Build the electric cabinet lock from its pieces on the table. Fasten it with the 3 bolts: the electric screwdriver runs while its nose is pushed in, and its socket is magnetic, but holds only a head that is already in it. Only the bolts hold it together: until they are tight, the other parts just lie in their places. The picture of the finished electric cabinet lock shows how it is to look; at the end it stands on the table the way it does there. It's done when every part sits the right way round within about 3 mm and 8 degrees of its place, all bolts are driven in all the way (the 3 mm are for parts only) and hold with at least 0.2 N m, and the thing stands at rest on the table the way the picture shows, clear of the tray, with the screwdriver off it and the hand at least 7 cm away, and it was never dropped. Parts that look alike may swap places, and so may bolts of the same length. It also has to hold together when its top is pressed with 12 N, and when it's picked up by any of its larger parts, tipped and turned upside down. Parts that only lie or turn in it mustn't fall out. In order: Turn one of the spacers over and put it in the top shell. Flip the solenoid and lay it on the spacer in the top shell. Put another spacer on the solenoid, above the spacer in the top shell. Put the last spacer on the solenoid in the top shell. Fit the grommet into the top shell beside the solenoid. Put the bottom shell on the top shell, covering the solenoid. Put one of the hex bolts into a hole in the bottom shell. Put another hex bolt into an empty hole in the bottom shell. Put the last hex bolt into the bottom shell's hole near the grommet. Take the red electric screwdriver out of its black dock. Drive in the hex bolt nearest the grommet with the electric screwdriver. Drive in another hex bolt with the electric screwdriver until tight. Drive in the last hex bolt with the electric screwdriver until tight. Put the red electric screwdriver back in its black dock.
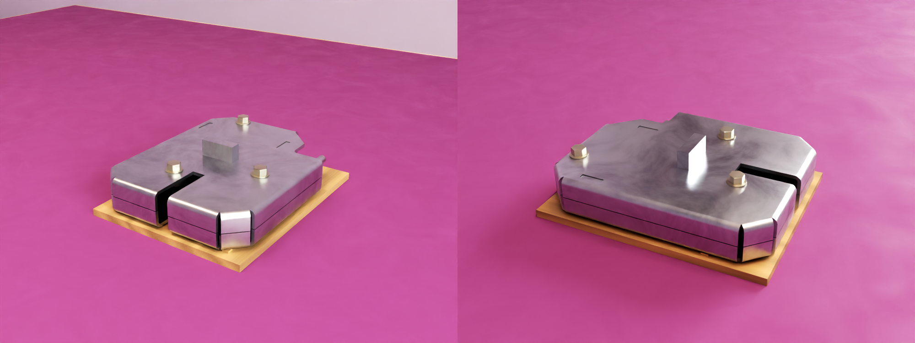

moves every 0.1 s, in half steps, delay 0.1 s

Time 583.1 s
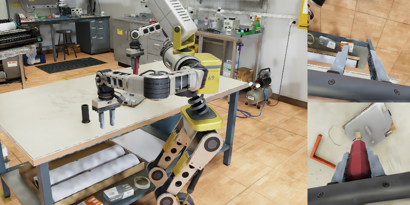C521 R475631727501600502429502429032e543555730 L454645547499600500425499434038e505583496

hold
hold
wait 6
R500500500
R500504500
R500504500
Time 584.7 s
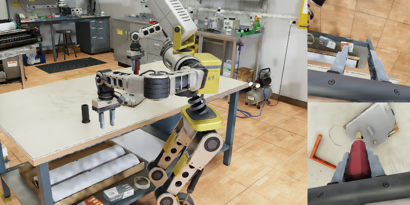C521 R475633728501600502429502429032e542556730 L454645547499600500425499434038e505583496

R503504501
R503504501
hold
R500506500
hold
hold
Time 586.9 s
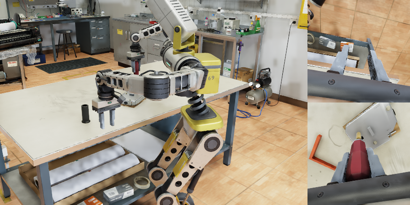C521 R475635728501600502429502429032e542556730 L454645547499600500425499434038e505583496

hold
R502506499
hold
R500504500
hold
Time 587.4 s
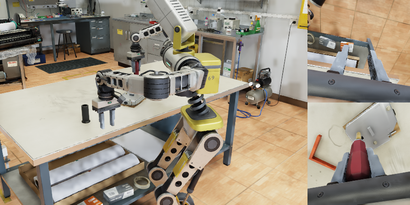C521 R475635728501600502429502429032e542556730 L454645547499600500425499434038e505583496

hold
hold
hold
R500506500
hold
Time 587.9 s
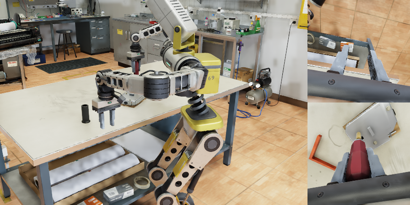C521 R475635728501600502429502429032e542556730 L454645547499600500425499434038e505583496

hold
hold
hold
hold
hold
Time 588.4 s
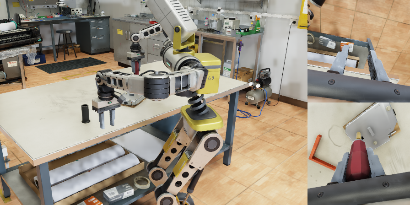C521 R475635728501600502429502429032e542556730 L454645547499600500425499434038e505583496

hold
hold
hold
R502506499
hold
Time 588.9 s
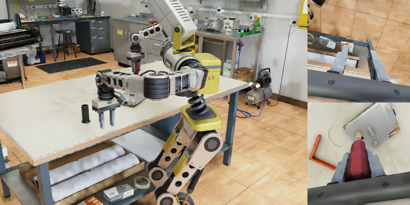C521 R475635728501600502429502429032e542556730 L454645547499600500425499434038e505583496

hold
R500504500
hold
hold
Re494490494
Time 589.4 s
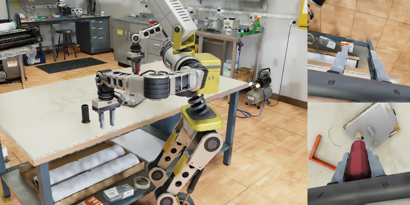C521 R475635728501600502429502429032e542556730 L454645547499600500425499434038e505583496

hold
hold
hold
hold
hold
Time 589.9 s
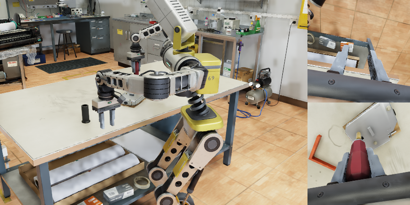C521 R475635728501600502429502429032e542555730 L454645547499600500425499434038e505583496

R500506500
hold
hold
hold
hold
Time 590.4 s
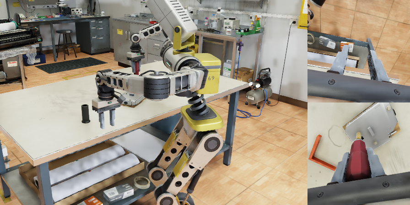C521 R475636728501600502429502429032e542555730 L454645547499600500425499434038e505583496

hold
hold
hold
hold
R500506500
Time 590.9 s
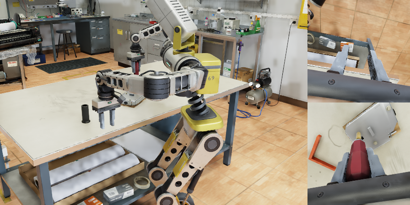C521 R475636728501600502429502429032e541555730 L454645547499600500425499434038e505583496

hold
hold
hold
hold
hold
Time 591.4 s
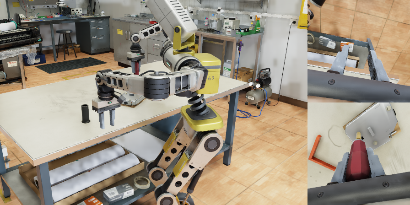C521 R475636728501600502429502429032e541555730 L454645547499600500425499434038e505583496

hold
hold
hold
hold
hold
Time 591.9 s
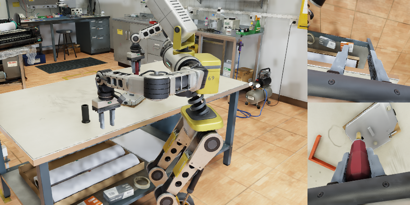C521 R475636728501600502429502429032e541555730 L454645547499600500425499434038e505583496

hold
R502506499
hold
hold
R500504500
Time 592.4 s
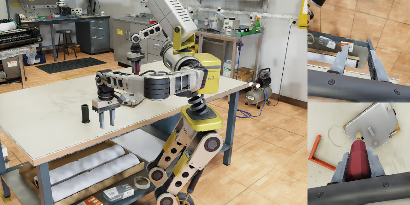C521 R475636728501600502429502429032e542555730 L454645547499600500425499434038e505583496

hold
hold
hold
hold
hold
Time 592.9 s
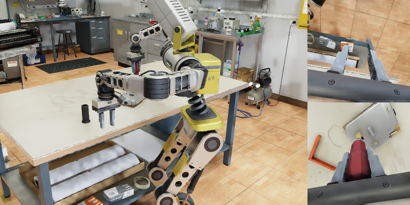C521 R475636728501600502429502429032e541555730 L454645547499600500425499434038e505583496

hold
hold
hold
hold
hold
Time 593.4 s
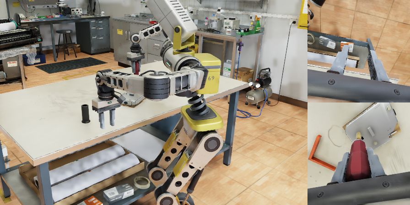C521 R475636728501600502429502429032e541555730 L454645547499600500425499434038e505583496

hold
hold
R500506500
hold
hold
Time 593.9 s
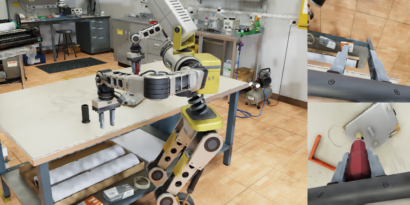C521 R475636728501600502429502429032e541555730 L454645547499600500425499434038e505583496

hold
hold
hold
hold
hold
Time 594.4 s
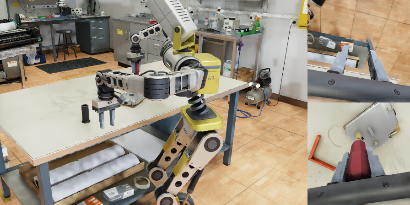C521 R475636728501600502429502429032e541555730 L454645547499600500425499434038e505583496

hold
hold
hold
hold
hold
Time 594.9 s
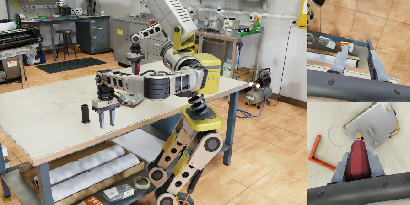C521 R475636728501600502429502429032e541555730 L454645547499600500425499434038e505583496

hold
hold
hold
hold
hold
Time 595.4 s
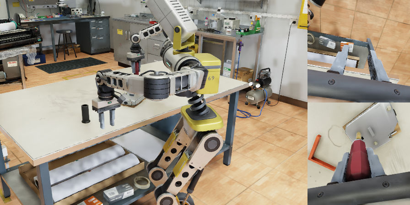C521 R475636728501600502430502429032e541555730 L454645547499600500425499434038e505583496

hold
hold
hold
hold
hold
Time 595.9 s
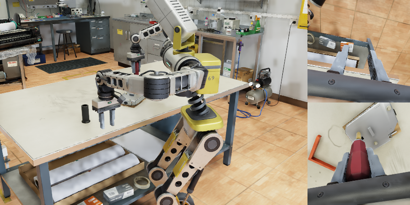C521 R475636728501600502429502429032e541555730 L454645547499600500425499434038e505583496

hold
R501506497
hold
R500504500
R500504500
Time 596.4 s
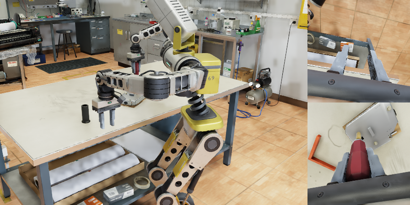C521 R475636728501600502430502429032e541555730 L454645547499600500425499434038e505583496

R500504500500502500500
hold
hold
hold
hold
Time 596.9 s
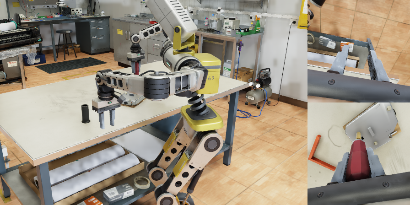C521 R475636728501600502430502429032e541555730 L454645547499600500425499434038e505583496

hold
hold
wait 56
R502500499
R502490499
R502480499
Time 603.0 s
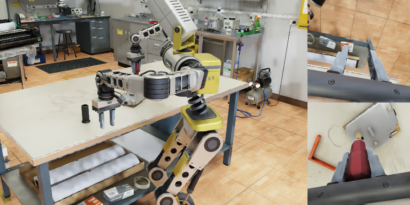C521 R475636728501600502429502429032e541555730 L454645547499600500425499434038e505583496

R502466499
R499460498
R494464499500498500500
R479474492500484500500
R455484481498460501500
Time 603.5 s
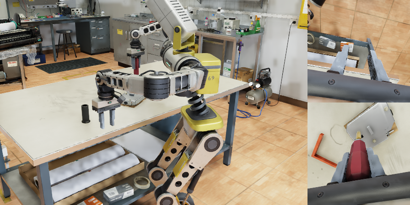C521 R474628728501600502431502428032e542554729 L454645547499600500425499434038e505583496

R435494472497444499500
R425500471498442501500
R437504476498452501500
R462510484498468501500
R483510492498484501500
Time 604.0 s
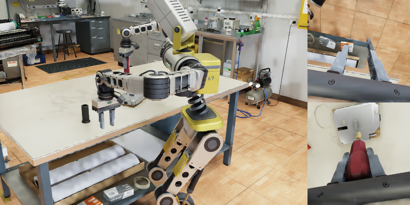C521 R459627721501600501467501405032e529562735 L454645547499600500425499434038e505583496

R493504497
hold
hold
hold
R502498499501500502500
hold
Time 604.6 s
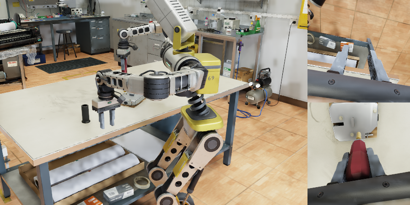C521 R457629720500600500474500403032e526564736 L454645547499600500425499434038e505583496

hold
hold
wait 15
R503498508
R509498525501500502500
R511502533502500503500
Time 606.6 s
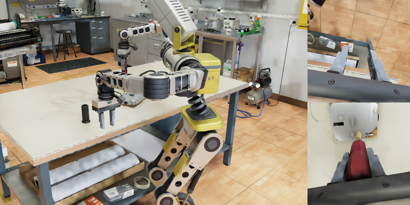C521 R457629722500600500474500403032e528563736 L454645547499600500425499434038e505583496

R508506524504500502500
R502508511503500501500
hold
hold
hold
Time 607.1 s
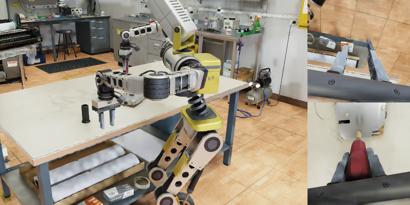C521 R459631726498600502474502403032e529562735 L454645547499600500425499434038e505583496

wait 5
R502498499
R502502499
R503504498
R502504499
R500502500
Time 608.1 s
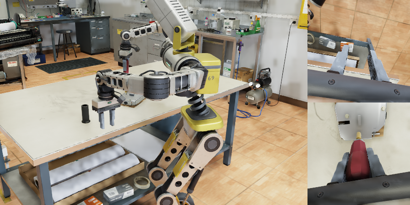C521 R459632726498600502474502403032e530562735 L454645547499600500425499434038e505583496

R500502500
R500502500
R500502500
R501504502
hold
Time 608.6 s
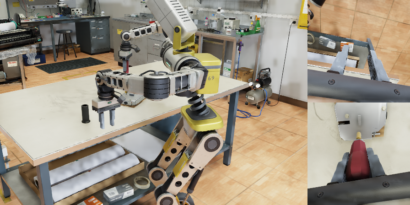C521 R459633726498600502474502403032e529562735 L454645547499600500425499434038e505583496

R502506503
hold
R504504502
R504506500
hold
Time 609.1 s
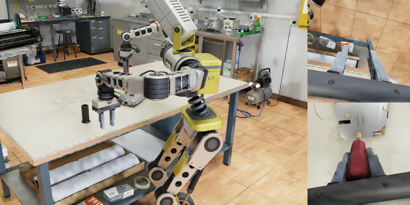C521 R459633727497600502474502403032e530562735 L454645547499600500425499434038e505583496

R502506499
hold
R502508499
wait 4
R503508501
hold
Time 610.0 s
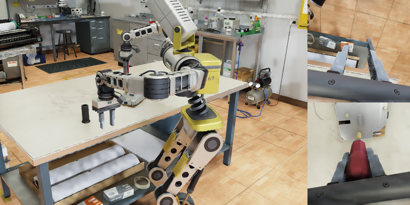C521 R459634726497600503474502403032e530562735 L454645547499600500425499434038e505583496

hold
hold
hold
hold
R502508499
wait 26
Re498512504
hold
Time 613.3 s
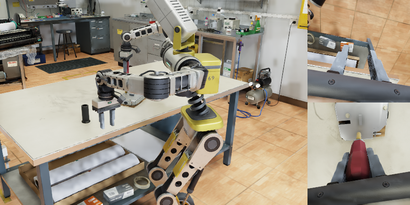C521 R459634726497600503474502403032e530562735 L454645547499600500425499434038e505583496

hold
R502508499
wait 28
R502502499
R503492501
R501480502
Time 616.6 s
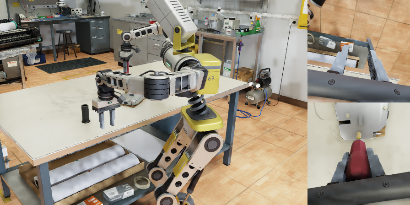C521 R459633727497600503474502403032e530564736 L454645547499600500425499434038e505583496

R501470502
R498468504500486500500
R493476507500462500500
R489488509499444498500
R489494512499436498500
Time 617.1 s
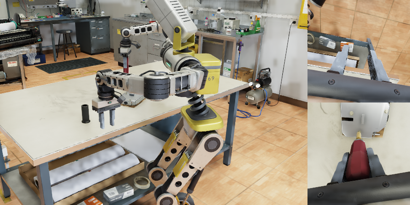C521 R458627728499600501499501400032e530565736 L454645547499600500425499434038e505583496

R489496512501434497500
R489496512502434499500
R488498510501434497500
R489500509499434498500
R491506508499446498500
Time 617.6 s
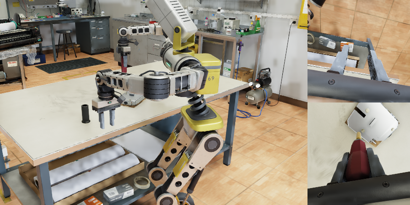C521 R455627731501600501553500415032e527569738 L454645547499600500425499434038e505583496

R494510506500466500500
R498510504502484499500
R499504503500494500500
hold
hold
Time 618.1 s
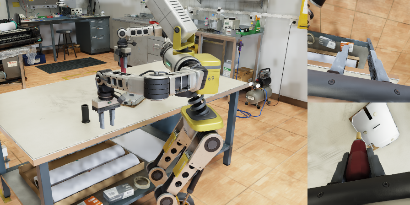C521 R454629732501600501571500429032e525571739 L454645547499600500425499434038e505583496

hold
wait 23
R502498496
R511500484501500502500
R522500472502500503500
R523504473
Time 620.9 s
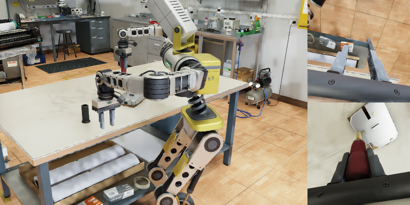C521 R456630729500600502571501429032e528569738 L454645547499600500425499434038e505583496

R516510480501500502500
R508510490
hold
hold
hold
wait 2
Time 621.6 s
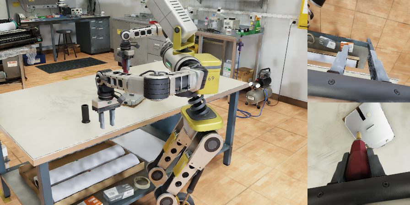C521 R459632727499600502571502429032e530568738 L454645547499600500425499434038e505583496

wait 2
R500500500
R500504500
R500506500
R500506500
R500506500
R500506500
